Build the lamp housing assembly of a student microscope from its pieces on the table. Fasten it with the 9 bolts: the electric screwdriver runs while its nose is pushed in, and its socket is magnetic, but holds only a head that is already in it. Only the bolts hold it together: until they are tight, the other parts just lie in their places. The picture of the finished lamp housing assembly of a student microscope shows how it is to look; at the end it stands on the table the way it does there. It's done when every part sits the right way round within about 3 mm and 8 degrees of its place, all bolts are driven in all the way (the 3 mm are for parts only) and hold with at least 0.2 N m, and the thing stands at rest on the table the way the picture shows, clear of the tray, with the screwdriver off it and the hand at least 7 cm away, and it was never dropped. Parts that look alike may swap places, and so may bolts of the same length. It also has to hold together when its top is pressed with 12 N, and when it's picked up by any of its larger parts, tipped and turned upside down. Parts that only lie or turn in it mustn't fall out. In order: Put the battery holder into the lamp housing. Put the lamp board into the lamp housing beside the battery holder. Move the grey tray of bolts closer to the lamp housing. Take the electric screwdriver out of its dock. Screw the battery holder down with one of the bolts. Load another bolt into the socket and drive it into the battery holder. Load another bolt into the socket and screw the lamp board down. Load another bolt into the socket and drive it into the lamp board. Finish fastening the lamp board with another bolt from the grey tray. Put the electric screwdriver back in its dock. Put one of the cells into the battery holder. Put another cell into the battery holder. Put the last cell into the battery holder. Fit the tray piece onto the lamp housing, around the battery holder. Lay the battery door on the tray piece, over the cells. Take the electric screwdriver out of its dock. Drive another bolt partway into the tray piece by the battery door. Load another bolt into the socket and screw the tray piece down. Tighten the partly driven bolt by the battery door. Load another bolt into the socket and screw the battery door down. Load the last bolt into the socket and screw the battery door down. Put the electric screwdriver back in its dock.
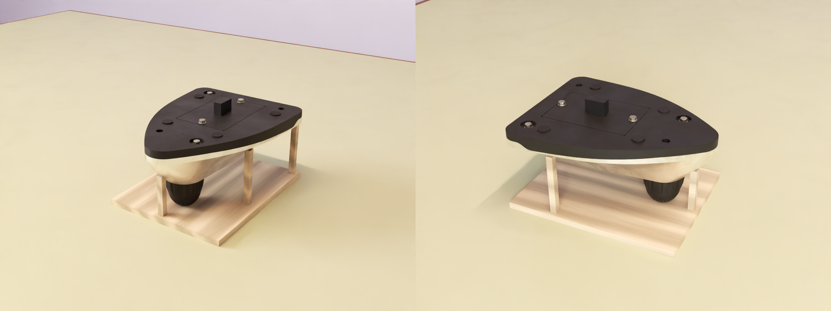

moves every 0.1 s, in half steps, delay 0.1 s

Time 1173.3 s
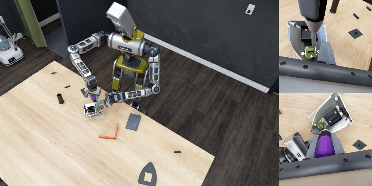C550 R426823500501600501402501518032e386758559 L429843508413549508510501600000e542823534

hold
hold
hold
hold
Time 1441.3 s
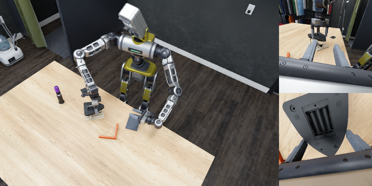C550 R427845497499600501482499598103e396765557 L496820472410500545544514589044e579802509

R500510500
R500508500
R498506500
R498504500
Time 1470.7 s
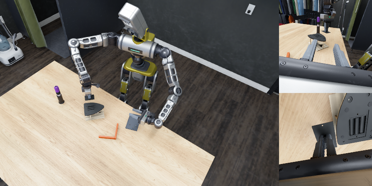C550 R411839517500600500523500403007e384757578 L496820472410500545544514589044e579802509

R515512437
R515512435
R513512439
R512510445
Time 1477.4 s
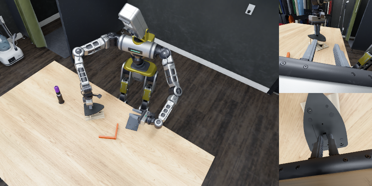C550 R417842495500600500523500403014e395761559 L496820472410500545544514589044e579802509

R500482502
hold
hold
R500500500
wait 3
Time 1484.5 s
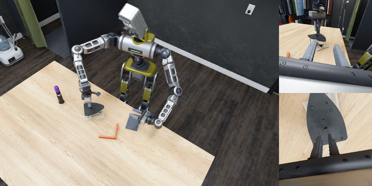C550 R415835496500600501518501402016e393758561 L496820472410500545544514589044e579802509

R435450529500552500500e472472547
R425448535500562500505 Le502500502
R417450537500568500500e476476555
R415454538500570500509
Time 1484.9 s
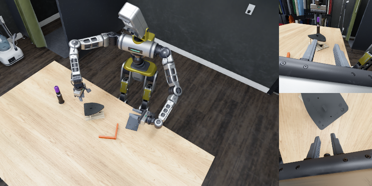C550 R399824503500600500473500404028e387753571 L496820473410500545544514589044e579801509

R413452536500572500500
R410462540500574500504
R408466540500574500500e488488541
R408468540500574500504
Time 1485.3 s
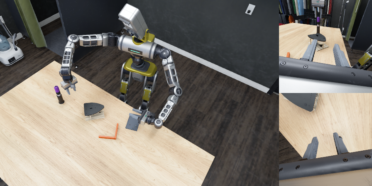C550 R379814511501600499426500433041e383750582 L496820472410500545544514589044e580803509

R406476542502576500500
R406484542502578500505
R413490538500572500500
R423500535500562502500
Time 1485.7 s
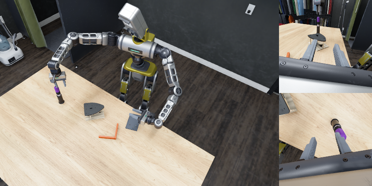C550 R361809519501600500402501479050e381749588 L496820472411500545544514589044e579802509

R443506526500546502500
R465506515500530500500
R482502507500516500500
hold
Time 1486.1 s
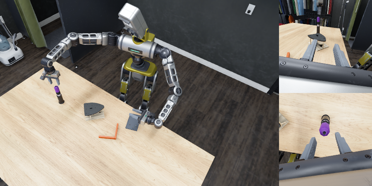C550 R348810525501600499401501516050e381751589 L496820472410500545544514589044e579802509

hold
hold
hold
hold
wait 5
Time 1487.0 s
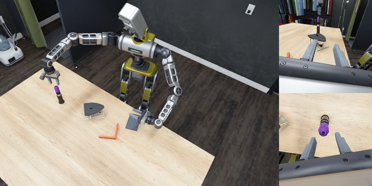C550 R347810525501600499402501518050e381751589 L496820472410500545544514589044e579802509

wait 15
R500504500
R502510496502500502500e502496494
R502522494
R504534492500500502500
R502548494500500502500
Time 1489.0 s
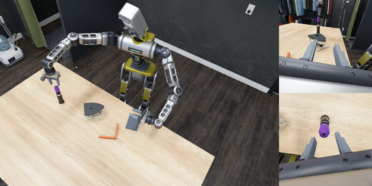C550 R348811525500600500402500518050e381751588 L496820472410500545544514589044e579802509

R502554496
R502556500
R500554500
R500548498
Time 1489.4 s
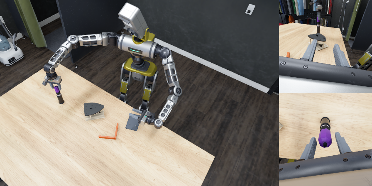C550 R348824524499600500402499518050e382755586 L496820472410500545544514589044e579802509

R500538498
R500526500
R500514502
R498508500
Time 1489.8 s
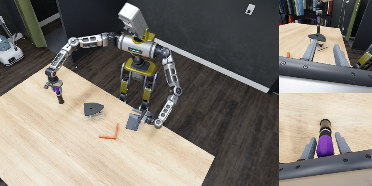C550 R348832523499600500402499518050e382759585 L496820472410500545544514589044e579802509

R498504500
hold
R500500500500500500460
R500500500500500500460
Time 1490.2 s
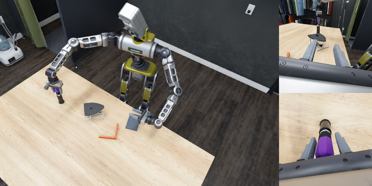C550 R348834523499600500402499518050e382759584 L496820472410500545544514589044e579802509

R500500500500500500465
hold
hold
hold
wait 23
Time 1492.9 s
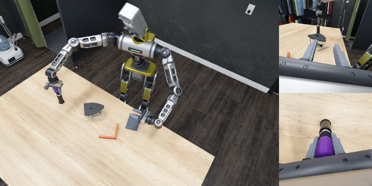C550 R348833523500600500402500518032e382759584 L496820472410500545544514589044e579802509

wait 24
R498498502 L500502500498500498500
R498492502e500488498 L500504500490500496500
R500480502 L500510498480500493496e510498496
R500464500e498482504 L500518498466502489500
R502448498 L500526496451506484494e522492489
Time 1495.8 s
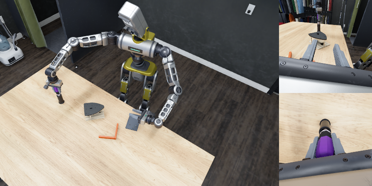C550 R348832524499600500402499518032e382758585 L496821472411506544545520587044e579800509

R502434496e500472506 L500526492441512480496
R500436502 L500534494437516477494e515482483
R500430498 L502528492435518477500
R504436498 L504530492437522475496
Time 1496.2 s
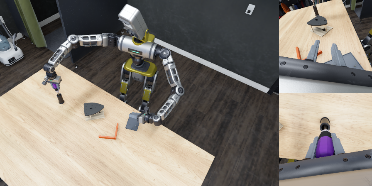C550 R348819524499600500402499518032e382753587 L496828471418538542556546569032e583797506

R512440496 L504534490441528472500
R526440491 L504530490443532472494
R547448486 L506528492447536472500
R567456481 L506528490449538470494
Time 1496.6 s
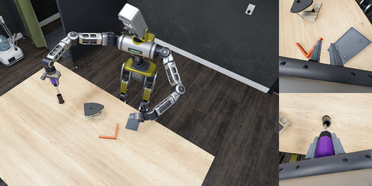C550 R351806523499600500402499518032e382748588 L497834469436570532577556530022e582791503

R583466475 L506528490453542468500
R593476470 L508526490457544466495
R597482468 L508526490460546464500
R597486468e507484478 L508524490464546461500e455476480
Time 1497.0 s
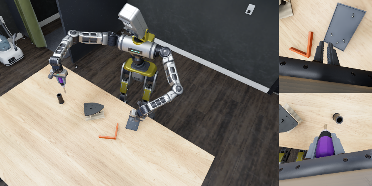C550 R368799518499600500402499518032e382745588 L498840467465592518591538485011e576787499

R599490470500500498500 L508520490470542463500
R599494470 L508516490479536469500
R599498470 L506510494487526479500
R599498470e518484459 L502506498491516486503
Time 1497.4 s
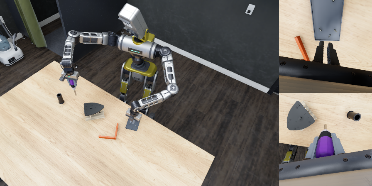C550 R390797511499600500402499518032e384742583 L499845464495600502586506450011e567783495

R599500470
R599500470 L500500500500500500496
R599502470
R597504472e532488447 L502502500500500500500
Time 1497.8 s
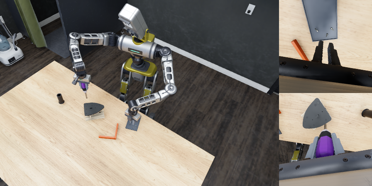C550 R409797505500600500402500518032e389740572 L500846464501600499583499444014e564782495

R597508472498500498500
R597514470 L500500500
R597520468e548500440
R593522470
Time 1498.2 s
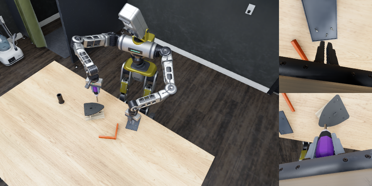C550 R434799498500600500402500518032e397738560 L500846464501600499583499444007e564782495

R581524475
R565520479
R545514486
R528508493
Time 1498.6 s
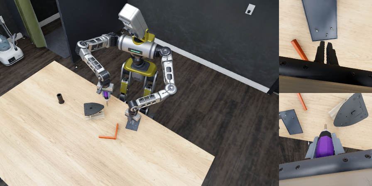C550 R452805492500600500402500518032e408740548 L500846464501600499583499444007e564782495

R512502498e508496494
R502500500
hold
hold
